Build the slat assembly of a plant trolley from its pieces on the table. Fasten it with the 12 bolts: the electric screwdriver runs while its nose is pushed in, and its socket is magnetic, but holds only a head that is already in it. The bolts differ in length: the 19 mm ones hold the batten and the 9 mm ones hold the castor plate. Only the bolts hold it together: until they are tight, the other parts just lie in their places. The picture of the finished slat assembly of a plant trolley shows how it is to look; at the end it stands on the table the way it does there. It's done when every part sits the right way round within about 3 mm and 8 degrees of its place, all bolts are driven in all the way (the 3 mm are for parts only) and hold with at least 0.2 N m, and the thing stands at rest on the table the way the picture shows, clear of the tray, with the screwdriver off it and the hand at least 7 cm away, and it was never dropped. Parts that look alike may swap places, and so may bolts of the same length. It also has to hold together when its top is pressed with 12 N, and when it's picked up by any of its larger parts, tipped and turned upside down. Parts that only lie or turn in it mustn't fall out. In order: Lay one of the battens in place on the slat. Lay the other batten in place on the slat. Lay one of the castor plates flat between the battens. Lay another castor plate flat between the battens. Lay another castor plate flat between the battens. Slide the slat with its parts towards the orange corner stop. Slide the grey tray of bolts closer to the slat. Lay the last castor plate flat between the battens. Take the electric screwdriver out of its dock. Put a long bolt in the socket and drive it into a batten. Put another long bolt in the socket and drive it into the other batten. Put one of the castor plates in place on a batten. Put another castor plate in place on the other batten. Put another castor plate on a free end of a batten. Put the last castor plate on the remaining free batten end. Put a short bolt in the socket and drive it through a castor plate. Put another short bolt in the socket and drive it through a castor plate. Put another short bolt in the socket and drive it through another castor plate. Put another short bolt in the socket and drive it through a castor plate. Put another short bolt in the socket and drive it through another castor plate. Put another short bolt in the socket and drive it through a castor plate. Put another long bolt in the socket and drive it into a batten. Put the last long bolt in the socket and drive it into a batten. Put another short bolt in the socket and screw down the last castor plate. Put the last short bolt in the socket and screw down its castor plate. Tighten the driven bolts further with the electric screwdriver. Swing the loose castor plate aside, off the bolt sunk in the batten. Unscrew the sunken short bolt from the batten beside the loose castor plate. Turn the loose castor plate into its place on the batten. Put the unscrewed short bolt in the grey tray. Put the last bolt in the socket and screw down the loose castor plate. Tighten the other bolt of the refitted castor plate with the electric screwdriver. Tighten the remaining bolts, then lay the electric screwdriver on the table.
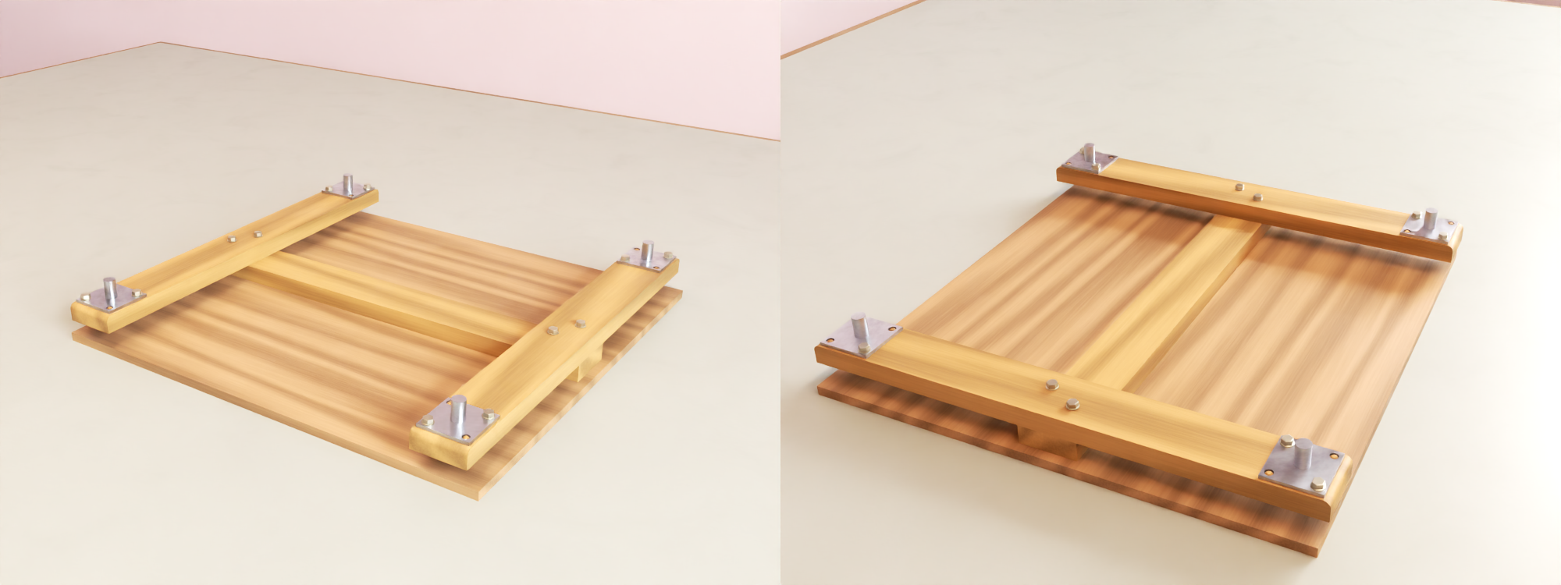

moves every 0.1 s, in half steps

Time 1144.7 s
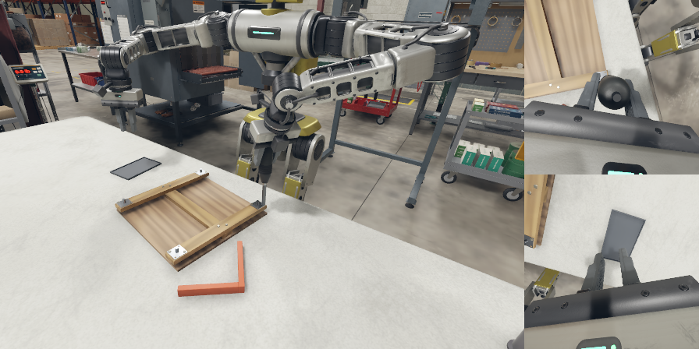C530 R397583462500600500400500501024e395521534 L506582410483591538591500541035e584511387

hold
hold
hold
hold
hold
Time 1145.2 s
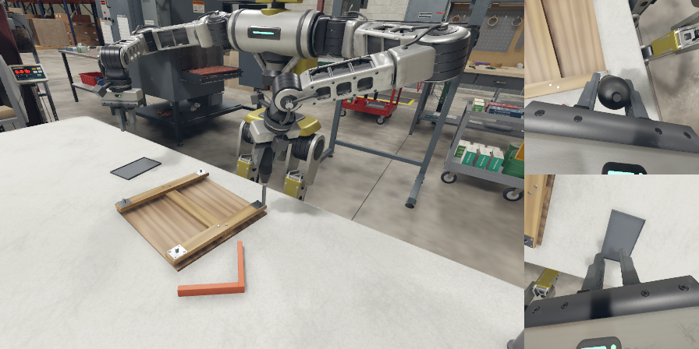C530 R397583462500600500400500501024e395521534 L506582410483591538591500541035e584511387

hold
hold
hold
hold
hold
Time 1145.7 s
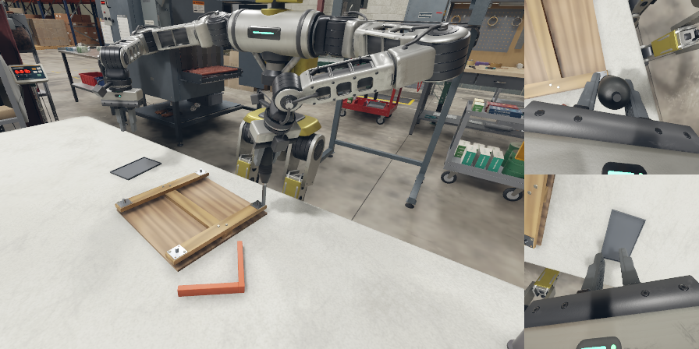C530 R397583462500600500400500501024e395521534 L506582410483591538591500541035e584511387

hold
hold
hold
hold
hold
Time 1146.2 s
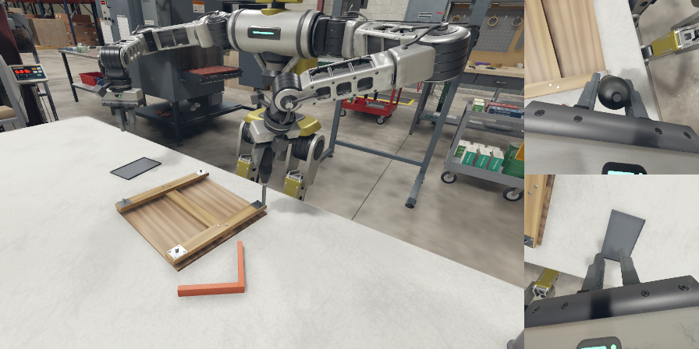C530 R397583462500600500400500501024e395521534 L506582410483591538591500541035e584511387

hold
hold
hold
hold
hold
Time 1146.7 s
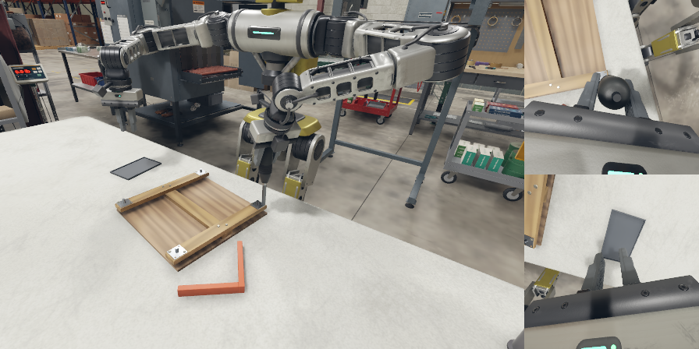C530 R397583462500600500400500501024e395521534 L506582410483591538591500541035e584511387

hold
hold
hold
hold
hold
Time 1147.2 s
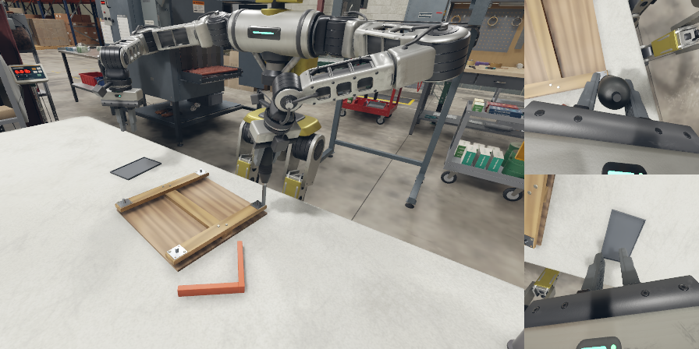C530 R397583462500600500400500501024e395521534 L506582410483591538591500541035e584511387

hold
hold
hold
L502506501
L502498501
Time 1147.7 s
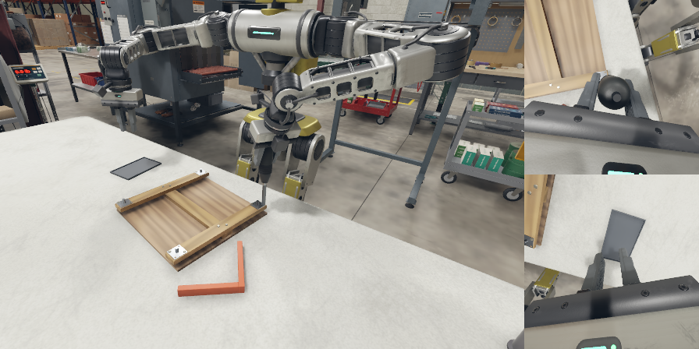C530 R397583462500600500400500501024e395521534 L506582410483591538591500541035e584511387

L508494498502500504500
L518496494506500513500
L530500490510500522500
L536502487513500529500
L539504486513500532500
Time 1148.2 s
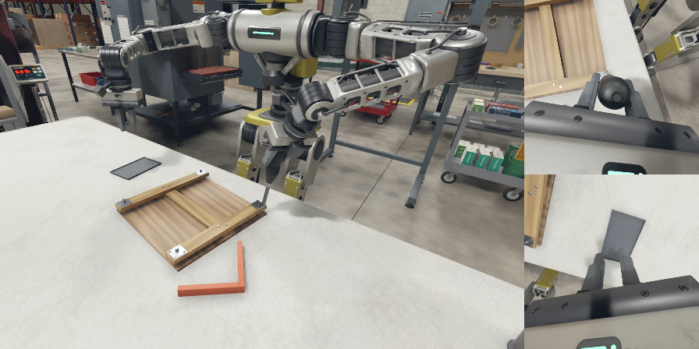C530 R397583462500600500400500501024e395521534 L512581408466583545590514542035e596513393

R500500500 L542508486515500533500
L532506489509500527500
L520500494505500515500
L509492496501502506500
L504486498
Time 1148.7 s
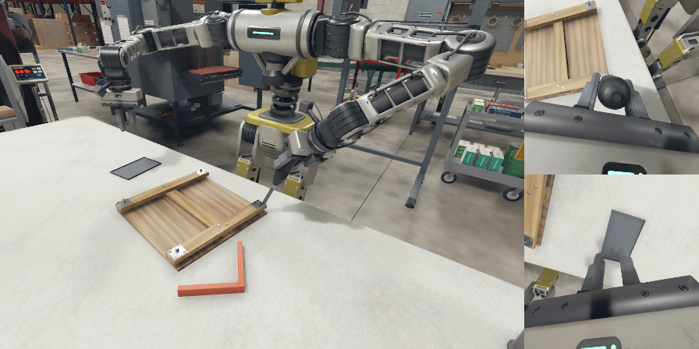C530 R396583462500600500400500501024e395521534 L518582405453573550586527543035e606513400

L503476499
L502466501
L497462501498502499500
L489464503498504496500
L481476505495506490500
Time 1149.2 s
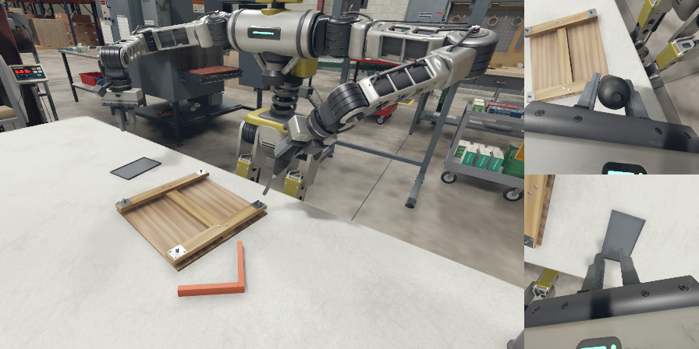C530 R397583462500600500400500501024e395521534 L517574406455574550588525541035e607512401

L470488507493510484500
L461500509490514482500e441496454
L457506509488516481500
L456506510488516478500
L455506512488516478500
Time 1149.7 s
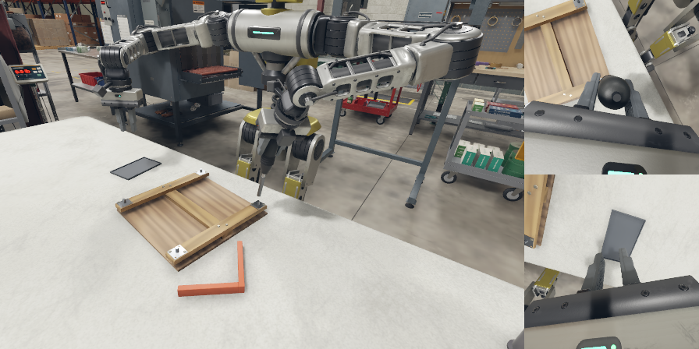C530 R397583462500600500400500501024e395521534 L506574409477586546596511527035e592511390

L456506510489516479500
L461506509490514482500
L469502504491510488500
L479500503495506492500
L489500503498504496500
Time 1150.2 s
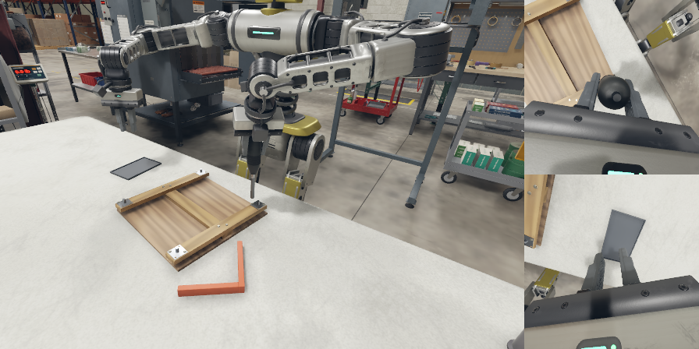C530 R397583462500600500400500501024e395521534 L498576410493591541599501516035e573510383

hold
hold
hold
L500498500501500498500
hold
hold
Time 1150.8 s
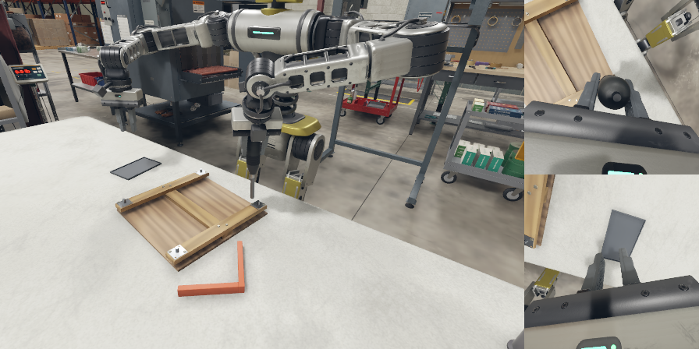C530 R397583462500600500400500501024e395521534 L498576410494591541599499516035e572510383

hold
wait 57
L502502501
L502510501
L502516501
L500516500e496500500
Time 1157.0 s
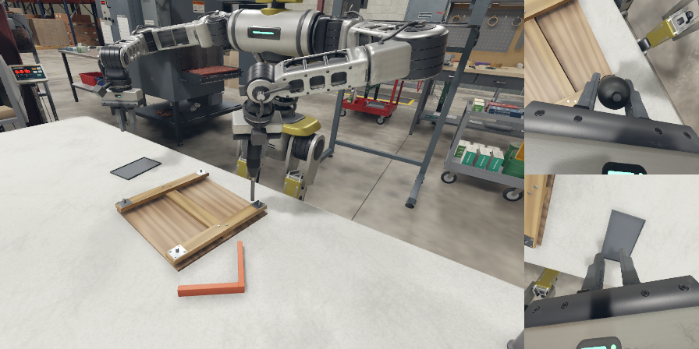C530 R397583462500600500400500501024e395521534 L498578411494591541599500516035e572511383

L501512498
L501508498
L500506500
L498502503
L499502502
